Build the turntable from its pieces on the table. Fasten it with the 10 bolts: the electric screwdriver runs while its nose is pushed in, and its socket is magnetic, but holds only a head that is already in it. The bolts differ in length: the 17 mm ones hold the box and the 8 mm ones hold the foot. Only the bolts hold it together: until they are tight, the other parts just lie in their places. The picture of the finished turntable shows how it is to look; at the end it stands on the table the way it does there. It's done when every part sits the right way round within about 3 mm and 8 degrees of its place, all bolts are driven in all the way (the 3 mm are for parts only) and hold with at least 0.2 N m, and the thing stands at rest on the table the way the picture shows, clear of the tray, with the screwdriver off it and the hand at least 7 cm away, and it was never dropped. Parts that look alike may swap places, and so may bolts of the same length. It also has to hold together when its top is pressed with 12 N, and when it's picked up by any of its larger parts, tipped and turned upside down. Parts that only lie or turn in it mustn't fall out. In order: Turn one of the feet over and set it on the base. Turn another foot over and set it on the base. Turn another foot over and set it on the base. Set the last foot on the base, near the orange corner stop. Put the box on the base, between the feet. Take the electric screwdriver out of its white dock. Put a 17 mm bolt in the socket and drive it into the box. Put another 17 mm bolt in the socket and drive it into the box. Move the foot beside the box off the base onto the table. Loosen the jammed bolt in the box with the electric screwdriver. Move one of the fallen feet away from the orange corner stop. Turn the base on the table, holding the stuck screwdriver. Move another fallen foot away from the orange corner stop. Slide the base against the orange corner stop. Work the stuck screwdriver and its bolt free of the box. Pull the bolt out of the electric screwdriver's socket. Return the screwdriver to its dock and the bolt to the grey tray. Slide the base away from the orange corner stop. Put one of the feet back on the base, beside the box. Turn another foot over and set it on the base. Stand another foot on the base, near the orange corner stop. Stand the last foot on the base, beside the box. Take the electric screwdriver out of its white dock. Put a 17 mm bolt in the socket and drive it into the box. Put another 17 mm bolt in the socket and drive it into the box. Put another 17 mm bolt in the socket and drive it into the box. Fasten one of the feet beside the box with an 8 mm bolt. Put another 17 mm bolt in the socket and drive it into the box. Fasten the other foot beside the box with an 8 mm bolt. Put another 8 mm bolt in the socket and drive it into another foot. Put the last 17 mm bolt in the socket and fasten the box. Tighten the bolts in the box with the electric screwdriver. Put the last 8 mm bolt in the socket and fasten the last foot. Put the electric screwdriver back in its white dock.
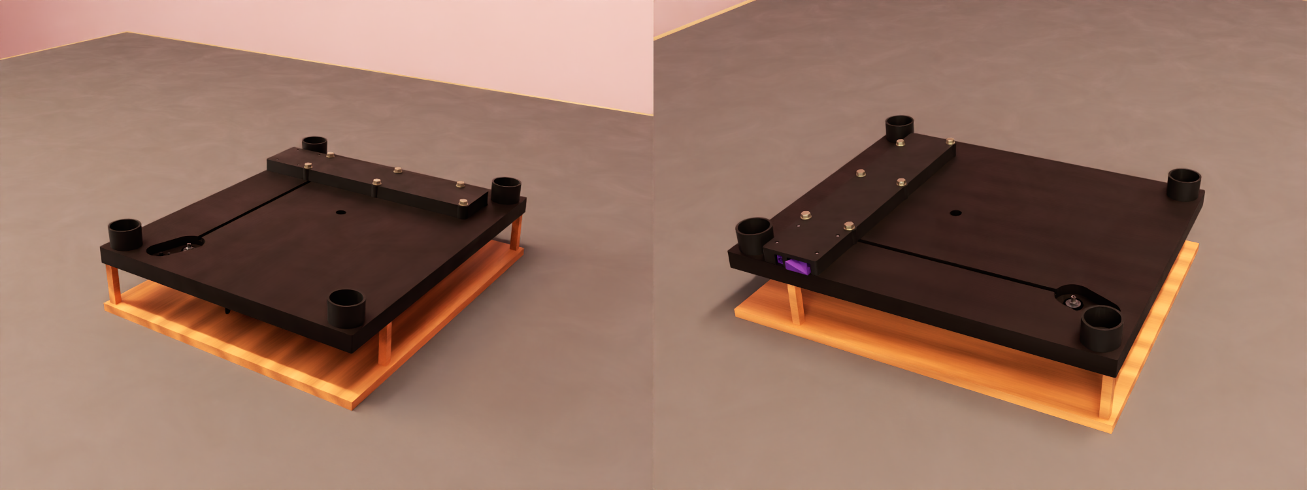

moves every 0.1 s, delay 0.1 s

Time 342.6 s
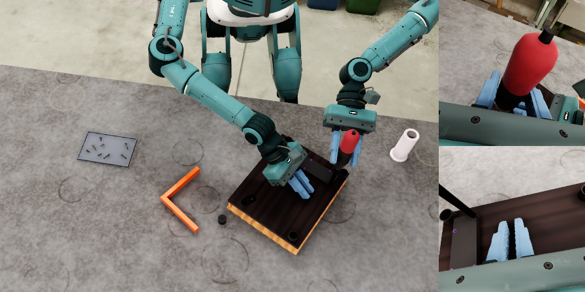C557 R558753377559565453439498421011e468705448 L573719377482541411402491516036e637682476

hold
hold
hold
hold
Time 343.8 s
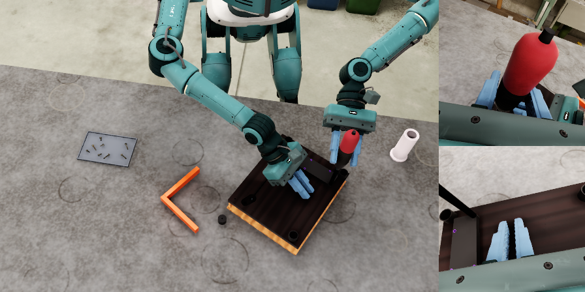C557 R558753377559565452439498421011e468705448 L573719377482541411402491516036e637682476

hold
hold
hold
hold
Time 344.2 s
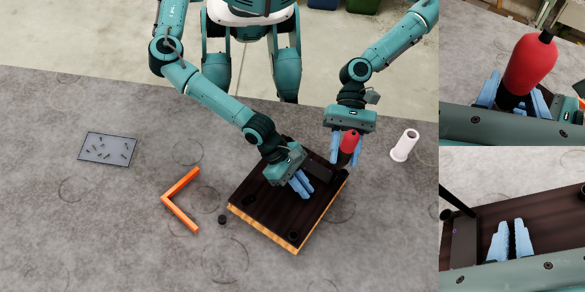C557 R558753377559565453439498421011e468705448 L573719377482541411402490516036e637682476

hold
hold
hold
hold
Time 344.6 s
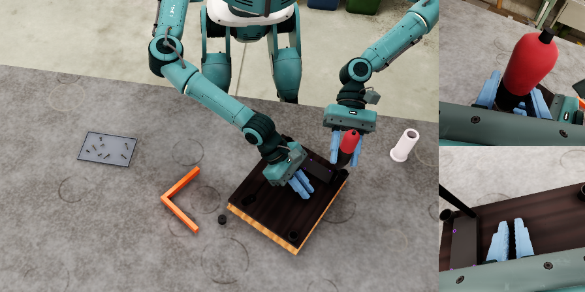C557 R558753377559565453439498421011e468705448 L573719377482541411402490516036e637682476

hold
hold
hold
hold
